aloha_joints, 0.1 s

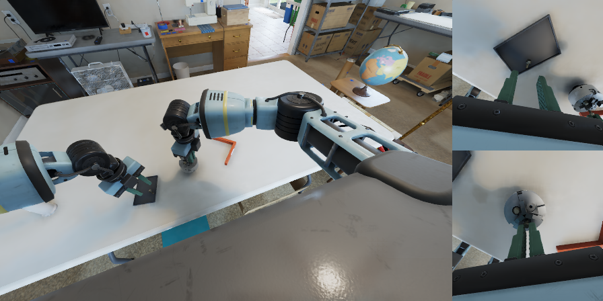R joints 101 10 -91 77 -102 83 14, 525 -11 89, 1 1 -100, 80 -60 0, 7. L joints 114 42 -115 104 -89 57 99, 474 178 69, -1 -19 -98, 63 -77 14, 34. Torso joints 435. Base. Head -20 53. Camera 168 -25 577, 56 -21 -80, -34 -94 0
[1.991, 0.728, -2.001, 1.807, -1.562, 0.995, 1.724, 0.31, 1.757, 0.183, -1.588, 1.345, -1.774, 1.455, 0.253, 0.06, 0.435, 0.000, 0.000, 0.000, -0.349, 0.926]

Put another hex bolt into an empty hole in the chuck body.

[1.991, 0.728, -2.001, 1.807, -1.562, 0.995, 1.724, 0.31, 1.752, 0.182, -1.591, 1.341, -1.777, 1.450, 0.251, 0.00, 0.435, 0.000, 0.000, 0.000, -0.349, 0.926]
